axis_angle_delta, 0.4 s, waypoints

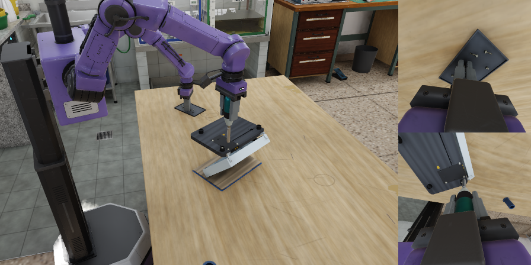R 470 -443 317, -4 0 -100, 17 -98 -1, 35. L 577 164 18, 0 1 -100, 62 78 0, 7. Base. Camera 7 -1210 827, 35 76 -55, 90 -43 -1

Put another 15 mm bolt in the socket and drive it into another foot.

right position: 0.0 0.0 0.1; rotation: 0.07 -0.34 -0.94 0.5; gripper: 0.1
left position: -0.1 0.1 -0.5; rotation: 0.05 -0.21 0.98 0.1; gripper: 0.8
base: 0.0 0.0 0.0
